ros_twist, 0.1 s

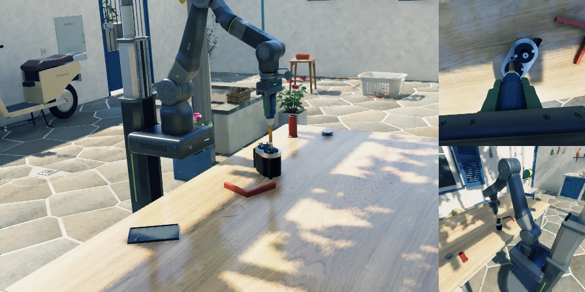R 546 -65 993, 0 1 -100, -10 -100 -1, 30. Base. Camera 1391 -1759 1441, -51 81 -29, 85 52 -5

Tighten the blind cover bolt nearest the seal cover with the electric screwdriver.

twist: {linear: {x: 0.000, y: 0.000, z: 0.000}, angular: {x: 0.00, y: 0.00, z: 0.00}}
gripper: {position: 0.020}
cmd_vel: {linear: {x: 0.000, y: 0.000}, angular: {z: 0.00}}
